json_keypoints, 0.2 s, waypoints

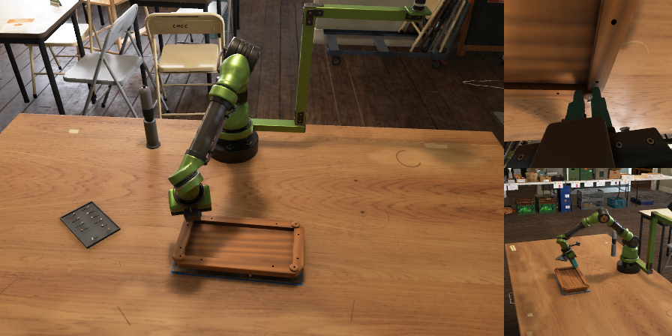R 379 -66 57, -43 -7 -90, 22 -97 -3, 14. Camera 1166 121 830, -79 -4 -61, -6 100 1
{"arm": {"points": [430.3, -57.7, 165.3, 375.2, -48.9, 57.6, 382.8, -82.3, 56.5]}}

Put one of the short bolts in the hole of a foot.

{"arm": {"points": [430.3, -57.8, 165.3, 374.4, -45.5, 57.8, 383.5, -85.7, 56.4]}}
